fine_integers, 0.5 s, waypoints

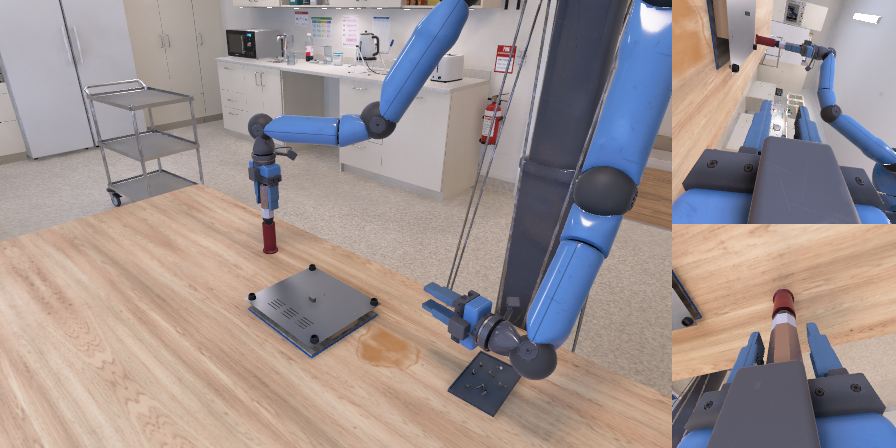R 420 -572 164, 0 0 -100, 5 -100 0, 56. L 400 40 151, 0 -100 0, 1 0 100, 32. Base. Camera 1034 516 694, -56 -70 -44, -78 63 0
41954,-57194,16419,31385,709,-26,5600,39963,4046,15142,15691,36,-54,3198,0,0,0

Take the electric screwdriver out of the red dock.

41965,-57234,16430,31378,700,-15,2287,39972,4060,15138,15678,28,-51,3198,2,-8,-1
